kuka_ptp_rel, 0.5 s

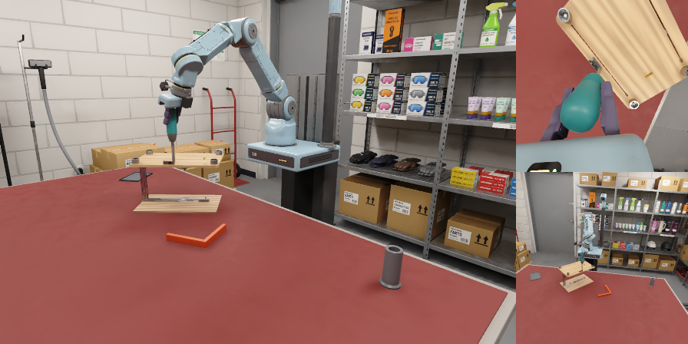R joints -10 39 5 81 -46 72 -104, 653 62 328, 11 -32 -94, -94 -33 0, 34. Torso joints 589. Base. Camera 1227 1086 450, -66 -70 -26, -73 68 1

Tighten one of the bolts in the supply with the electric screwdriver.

GRIP(0.0)
